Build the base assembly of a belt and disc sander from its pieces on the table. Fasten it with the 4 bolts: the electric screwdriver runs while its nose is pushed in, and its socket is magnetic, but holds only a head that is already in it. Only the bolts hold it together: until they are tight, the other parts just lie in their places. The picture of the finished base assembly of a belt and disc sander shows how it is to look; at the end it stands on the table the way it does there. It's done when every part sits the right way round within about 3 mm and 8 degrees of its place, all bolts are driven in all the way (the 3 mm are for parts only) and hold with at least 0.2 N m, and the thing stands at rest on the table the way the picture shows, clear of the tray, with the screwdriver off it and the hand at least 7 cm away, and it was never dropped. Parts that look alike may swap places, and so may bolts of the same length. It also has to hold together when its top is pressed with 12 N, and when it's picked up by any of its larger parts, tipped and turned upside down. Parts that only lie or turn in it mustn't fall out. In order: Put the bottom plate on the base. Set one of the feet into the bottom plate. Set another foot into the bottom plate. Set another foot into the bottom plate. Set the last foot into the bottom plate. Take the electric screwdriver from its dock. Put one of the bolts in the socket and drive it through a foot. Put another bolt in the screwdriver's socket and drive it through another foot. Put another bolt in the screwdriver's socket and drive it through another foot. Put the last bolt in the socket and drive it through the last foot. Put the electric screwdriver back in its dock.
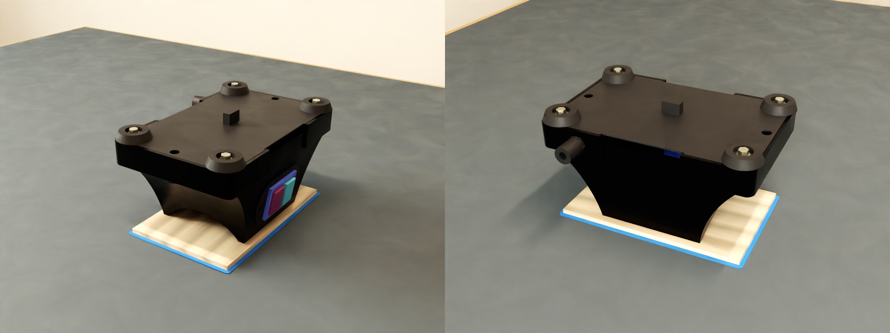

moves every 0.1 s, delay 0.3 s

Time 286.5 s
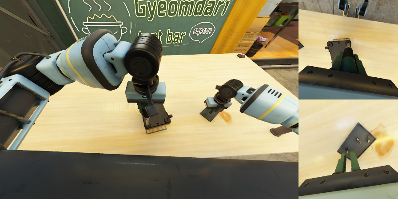C553 R592637326501600501600499500015e629567260 L498582297500600501400500503032e423545303

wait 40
L501501500
L501503500
L500505500
L500506500
L500507500
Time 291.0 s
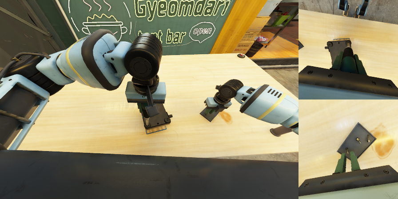C553 R592637326501600501600499500015e629567260 L498583297500600501400500503032e423545303

hold
hold
hold
L500504500
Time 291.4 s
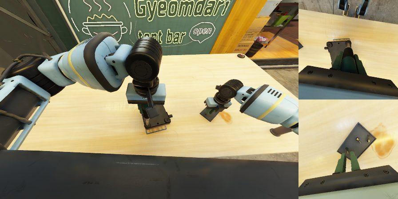C553 R592637326501600501600499500015e629567260 L498584297500600501400500503032e423546303

L500505500
hold
hold
L500505500
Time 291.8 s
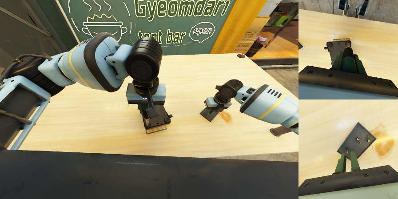C553 R592637326501600501600499500015e629567260 L498584297500600501400500503032e423546303

hold
hold
L500505500
hold
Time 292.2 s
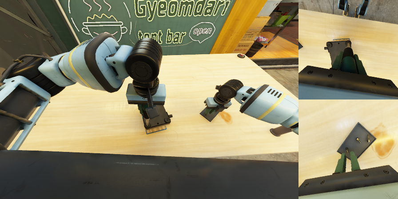C553 R592637326501600501600499500015e629567260 L498584297500600501400500503032e423546303

L500505500
hold
L500505500
L500505500
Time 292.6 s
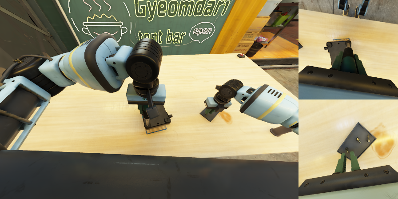C553 R592637326501600501600499500015e629567260 L498585297500600501400500503032e423546303

L500505500
L500505500
L500506500
hold
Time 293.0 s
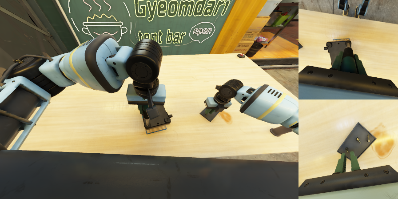C553 R592637326501600501600499500015e629567260 L498585297500600501400500503032e423546303

L500505500
hold
L500505500
L500505500
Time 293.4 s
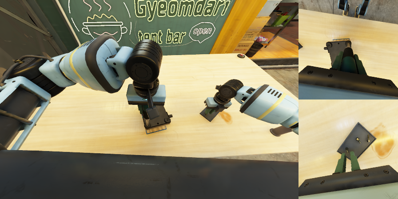C553 R592636326501600501600499500015e629567260 L498585297500600501400500503032e423547303

L500505500
L500506500
hold
hold
